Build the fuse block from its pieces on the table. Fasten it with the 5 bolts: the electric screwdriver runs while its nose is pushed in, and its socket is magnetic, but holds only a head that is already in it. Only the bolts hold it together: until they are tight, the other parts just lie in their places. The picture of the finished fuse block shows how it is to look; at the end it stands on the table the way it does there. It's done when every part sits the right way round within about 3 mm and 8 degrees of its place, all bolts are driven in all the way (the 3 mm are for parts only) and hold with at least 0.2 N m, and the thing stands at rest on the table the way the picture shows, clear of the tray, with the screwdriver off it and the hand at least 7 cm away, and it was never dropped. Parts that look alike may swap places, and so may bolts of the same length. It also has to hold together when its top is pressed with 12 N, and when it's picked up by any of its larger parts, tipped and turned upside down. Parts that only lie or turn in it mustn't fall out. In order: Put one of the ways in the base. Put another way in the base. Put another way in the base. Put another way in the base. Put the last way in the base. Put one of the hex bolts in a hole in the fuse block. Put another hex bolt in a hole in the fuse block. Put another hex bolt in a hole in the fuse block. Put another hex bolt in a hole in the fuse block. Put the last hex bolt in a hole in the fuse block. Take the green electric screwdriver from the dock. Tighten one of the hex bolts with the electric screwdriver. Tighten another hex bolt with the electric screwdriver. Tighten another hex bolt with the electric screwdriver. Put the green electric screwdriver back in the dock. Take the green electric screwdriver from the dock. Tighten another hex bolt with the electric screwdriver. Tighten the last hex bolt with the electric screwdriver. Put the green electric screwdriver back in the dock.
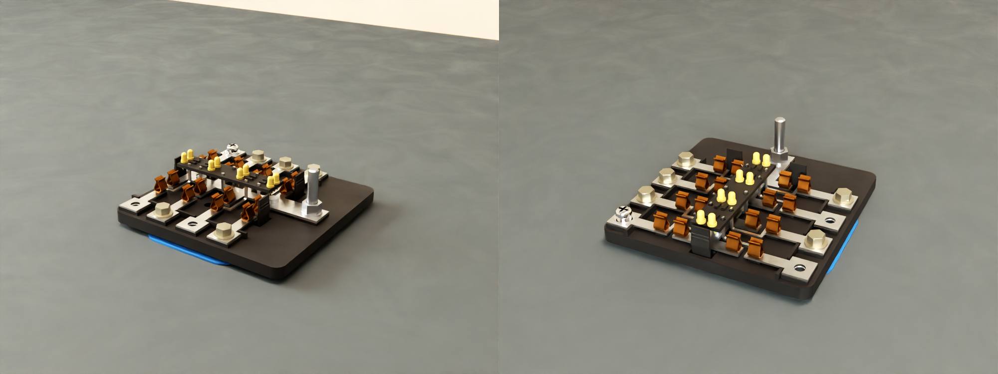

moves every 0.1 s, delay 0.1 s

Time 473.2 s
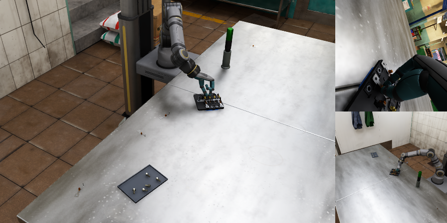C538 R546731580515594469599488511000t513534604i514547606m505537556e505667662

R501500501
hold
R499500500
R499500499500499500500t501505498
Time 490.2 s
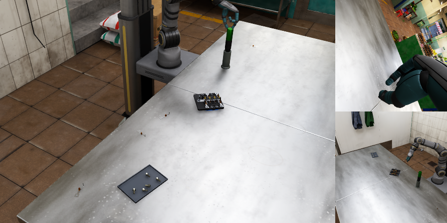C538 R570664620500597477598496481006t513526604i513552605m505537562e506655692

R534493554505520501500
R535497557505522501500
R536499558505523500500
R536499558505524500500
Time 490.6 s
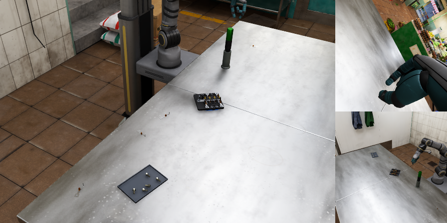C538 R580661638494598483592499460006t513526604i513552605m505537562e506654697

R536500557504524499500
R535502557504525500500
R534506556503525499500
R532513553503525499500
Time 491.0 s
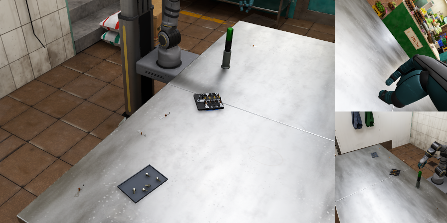C538 R592661660490599491576502435006t513526604i513552605m505537562e512655697

R531522550502524499500
R528531546502523499500
R526540543501522500500
R524545541500521500500
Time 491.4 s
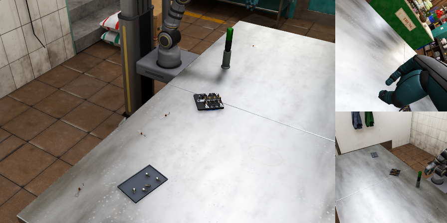C538 R601667675489599495558503419006t513526604i513552605m505537562e519657696

R523550539500520500500
R523552538500520500500
R522553536500519499500
R521554535500519500500
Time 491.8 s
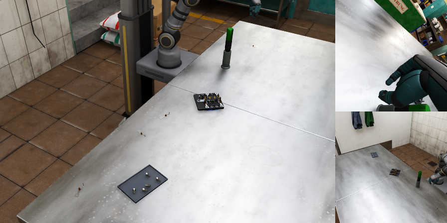C538 R609684690488599499535503406006t513526604i513552605m505537562e531662698

R520556534500518499500
R519557532501517500500
R518558530501516500500
R517557527501515500500
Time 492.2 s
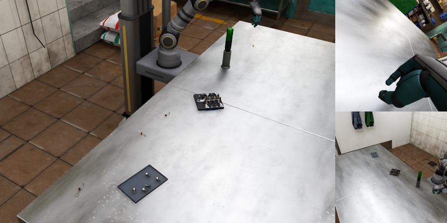C538 R616703701488599501515503401006t513526604i513552605m505537562e542669701

R516555525500514500500e531530511
R513550521500513499500
R510544516500510499500
R507536511500507499500
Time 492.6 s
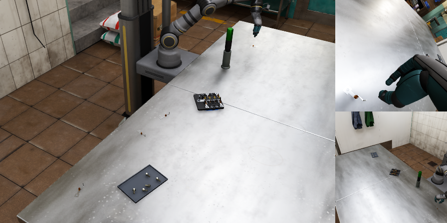C538 R621720709488599503499503400006t513526604i513552605m505537562e551678705

R504527506
R502518502
hold
R500503500501500500500
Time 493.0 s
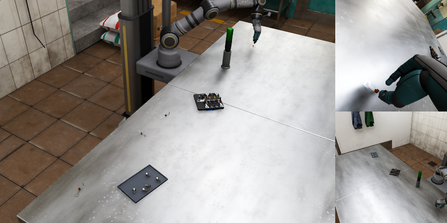C538 R622729712489599503495502400006t513526604i513552605m505537562e553681706

hold
hold
R499500499
hold
hold
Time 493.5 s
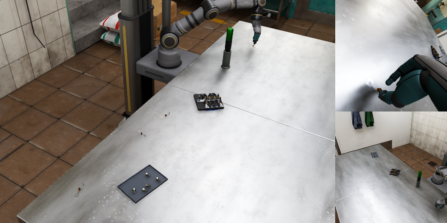C538 R622730712489599504495503400006t513526604i513552605m505537562e553681706

hold
R500499499
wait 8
R500500499
R500502499
R499504499
R499506498
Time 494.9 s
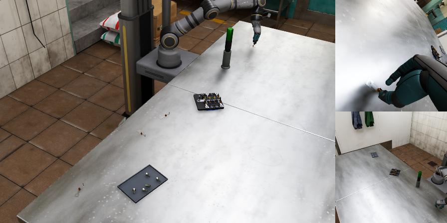C538 R622730712489599504495503400006t513526604i513552605m505537562e554681706

R499506498
R499507498
R499507499
R500506499
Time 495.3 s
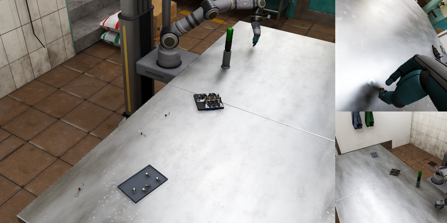C538 R622733711489599504495503400006t513526604i513552605m505537562e554681705

R500505499
R500504499
R499504499
R500503498
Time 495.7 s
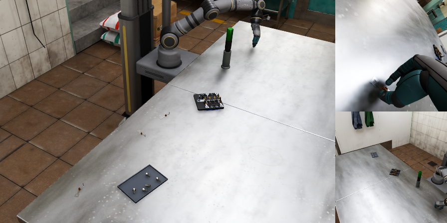C538 R622735711489599504495503400006t513526604i513552605m505537562e554681705

R500499499
Ri500501501
hold
hold
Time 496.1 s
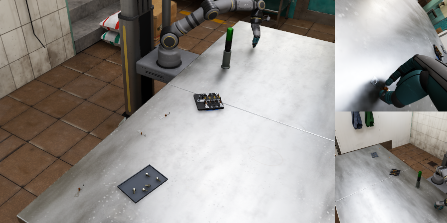C538 R622735711489599504495503400006t513526604i513552605m505537562e554681705

hold
hold
hold
Ri499501500
hold
Ri499502500
R499500499
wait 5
Ri500500501
Rt500503500i501496500
Ri501495500
Rt500503501i501493500
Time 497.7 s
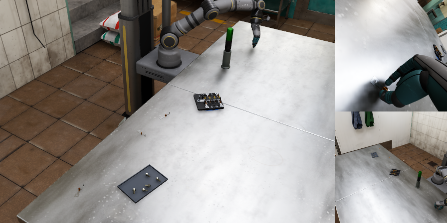C538 R622734711489599504495503400004t513528604i513551606m505537562e554681705

Rt500503501
Rt500504500i501492499
Rt500505500
Rt500506500
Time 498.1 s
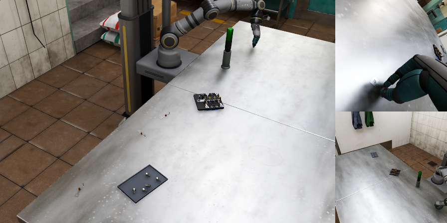C538 R622734711489599504495503400000t513531605i514546606m505537562e554681705

Rt500502499
Rt500503498i501494498m500500498
Rm500500497
hold
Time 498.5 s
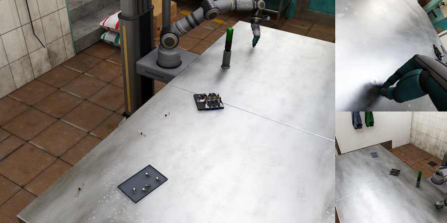C538 R622735711489599504495503400000t513531604i514545606m505537561e554681705

Rm500500498
hold
hold
Rm500500499
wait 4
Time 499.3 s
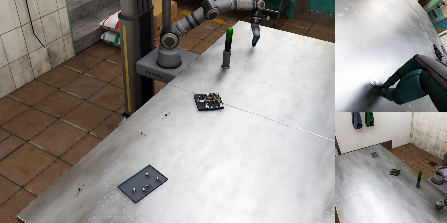C538 R622735711489599504495503400000t513531604i514545606m505537558e554681705

Rt501504499
hold
Ri500496499
hold
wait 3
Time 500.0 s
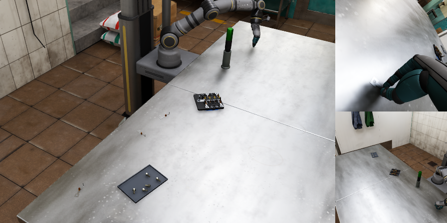C538 R622735711489599504495503400000t513531604i514545606m505537558e554681705

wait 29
R500499499t501503499
R500496499
R500491499i501497499
R500483499m500500501
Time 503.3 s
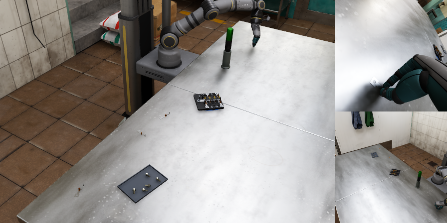C538 R622734711489599504495503400000t513531604i514544606m505537558e554681705

R500475499
R501473497500496500500t500503500
R503475494500491500500i500497499
R505480491500486500500
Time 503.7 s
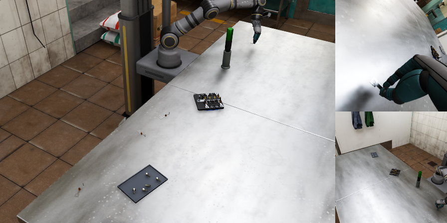C538 R622728711489599504495503400000t513531604i514545606m505537559e553680706

R507484490500483500500
R508486490500482500500
R509487490500481500500m500500501
R508487490500481500500
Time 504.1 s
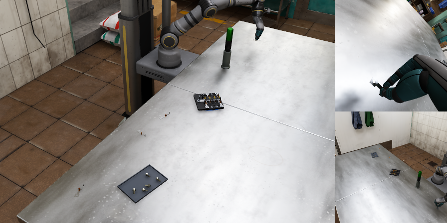C538 R625722708488599501515503401000t513531605i514545606m505537559e550676704

R508487489500482500500
R508486489500482500500
R508486488500482499500i500498499
R508486489500482499500
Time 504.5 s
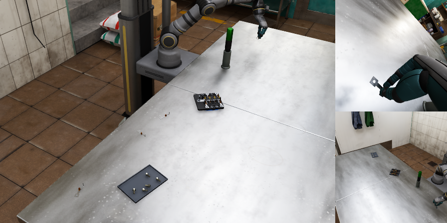C538 R628717705488599499535503406000t513531605i514545606m505537560e547673701

R507486489500482499500
R508487490500482500500
R508487489500481500500
R508487489500481500500
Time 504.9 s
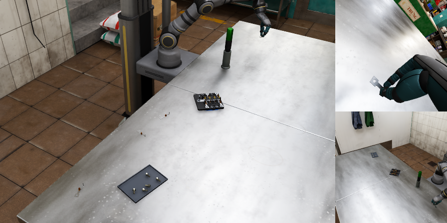C538 R630713702489599496553503416000t513531605i514545606m505537560e544670698

R508487489500481500500
R508486489500482500500
R508487489500482500500
R508486490501482499500
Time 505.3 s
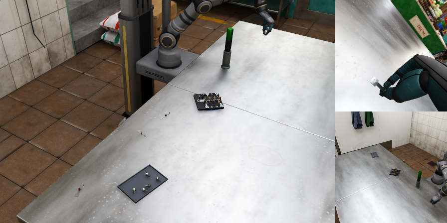C538 R633709698489599494570503429000t513531605i514545606m505537560e542668695

R508486489501482499500
R508486489500482499500e496499487
R508487489500481500500
R508487489500482500500
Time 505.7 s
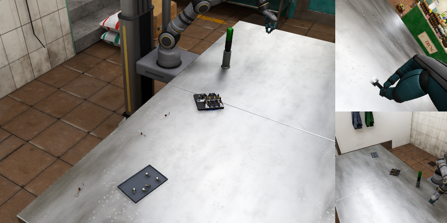C538 R636705695492599492583503444000t513531605i514545606m505537560e540668692

R508487489500481500500
R508487490500482500500
R507487489500482500500
R507487489501482500500
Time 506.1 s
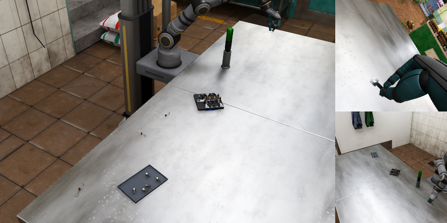C538 R639701692493599490593503463000t513531605i514545606m505537560e540669688

R507487489501482500500
R507488490500483500500
R506489491500485500500i501497499
R505492493500488500500
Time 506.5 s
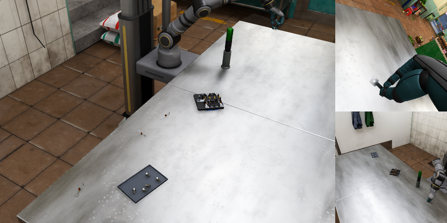C538 R641697689495599489598503480000t513531605i514545606m505537560e541670686

R503493494500492499500t499502499
R502496497
R501497498500498500500
R500499499t500502499
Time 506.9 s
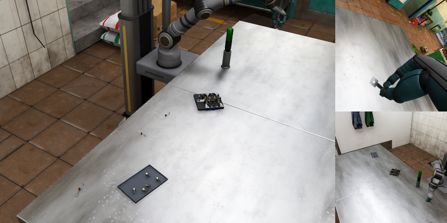C538 R643695687496599489600503491000t513531605i514545606m505537560e543672685

hold
hold
Rt501503499
hold
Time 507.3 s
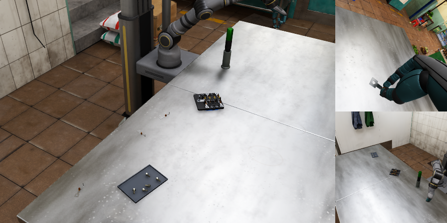C538 R643695687496599489600503492000t512531604i514545606m505537560e543672685

hold
hold
hold
hold
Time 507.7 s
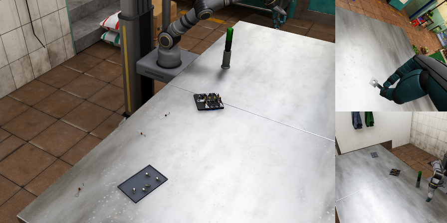C538 R643695687496599489600503492000t513531604i514545606m505537560e543672685

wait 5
B500496500
B500490500
B500482500
B500475500
B500469500
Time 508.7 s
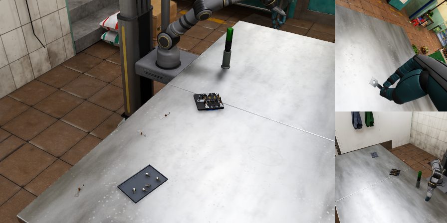C538 R640695683496599489600503492000t513531604i514545606m505537560e540672679

B500463500
B500457500
B500450500
B500445500
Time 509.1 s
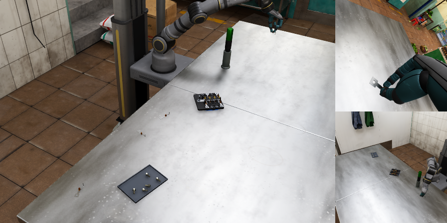C538 R634695672496599489600503492000t513531604i514545606m505537560e534672670

Rt501502500 B499440500
B499436500
B500432500
B500428500
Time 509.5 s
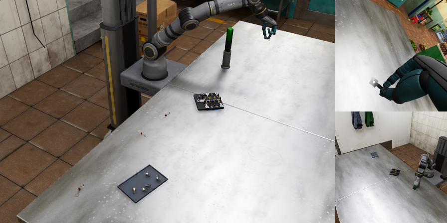C538 R620695649496599489600503492000t513531605i514545606m505537560e518672644

B500425500
B500423500
B500422500
B500420500
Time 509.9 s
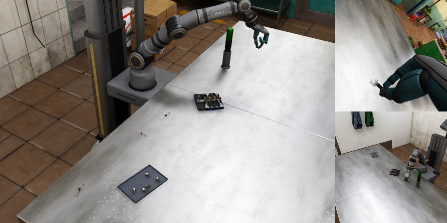C538 R604695624496599489600503492000t513531605i514545606m505537560e503672618

B499420501
Rt500503499 B499420501
B500421500
B500422500
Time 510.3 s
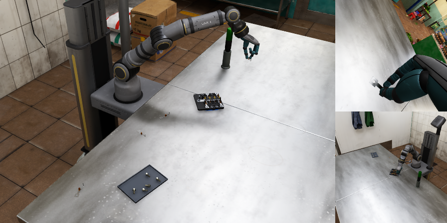C538 R587695597496599489600503492000t513531605i514545606m505537560e486672591

B500425500
B499428500
B500431500
B500434500
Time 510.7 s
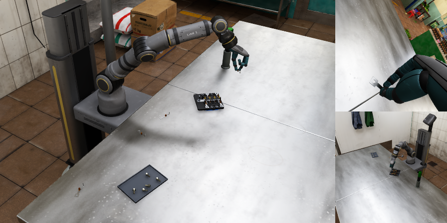C538 R574695574496599489600503492000t513531605i514545606m505537560e474672572

B500438500
B499443500
B500449500
B500455500
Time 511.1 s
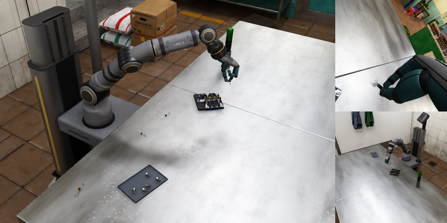C538 R559695550496599489600503492000t513531605i514545606m505537560e459672546

B500461500
B500467500
B500473500
B500480500
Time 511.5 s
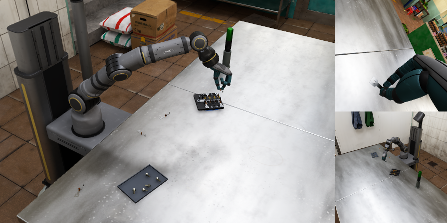C538 R552695539496599489600503492000t513531605i514545606m505537560e453672536

B500487500
hold
hold
hold
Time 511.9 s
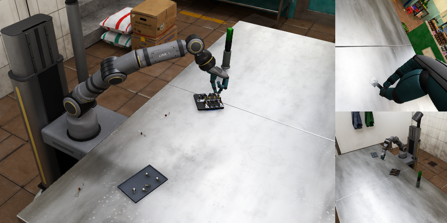C538 R549695533496599489600503492000t513531605i514545606m505537560e450672531

hold
hold
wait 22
R500498499
R499492500
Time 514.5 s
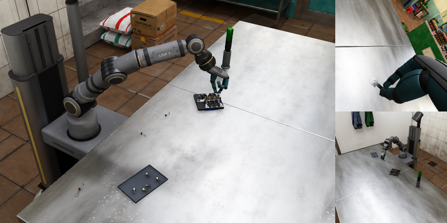C538 R550695534496599489600503492000t513531605i514545606m505537560e450672531

R499486503502500500500
R498483510506500500500
R497485519511501500500
R495490529517501499500
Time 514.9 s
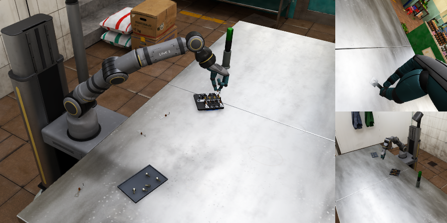C538 R549692535496599490600503492000t513531605i514545606m505537560e451673532

R493494537521501499500
R493497542524501499500
R493499544525501499500
R493500544525502500500
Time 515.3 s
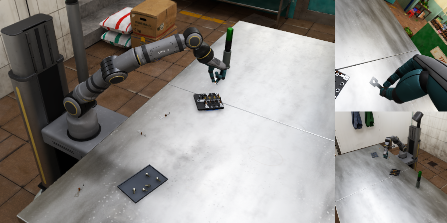C538 R547689548497599515600505492000t513531605i514545606m505537560e449671531

R493502543525502499500
R493509542524501500500
R494518540523501499500
R494533536521501499500
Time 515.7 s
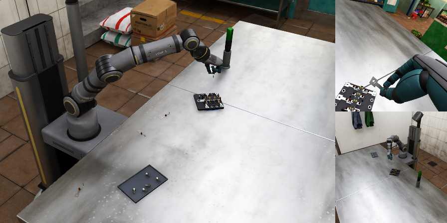C538 R545691564497591541599507491000t513531605i514545606m505537560e444669528

R495544532519501499500e490501482
R495549526516501499500
R496548521513501500500
R497543515509500500500
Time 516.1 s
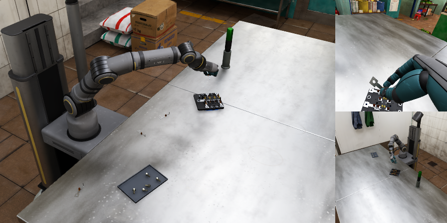C538 R544702574499582557599507492000t513531605i514545606m505537560e442669524

R497538510506500500500
R498535505
R499531502
R500526500
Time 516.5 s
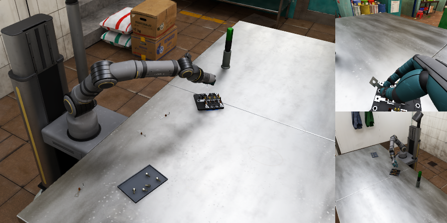C538 R543715578499577564599508492000t513531604i514545606m505537560e443671521

R500519499
R500510499
hold
hold
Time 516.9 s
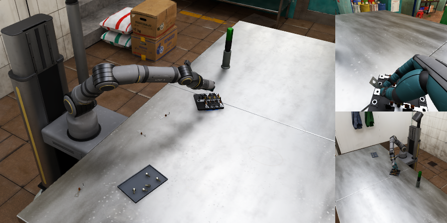C538 R543723579499577564599508492000t513531604i514545606m505537560e444672520

hold
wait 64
R499502500
R499507500502501499500
R499512501503501498500
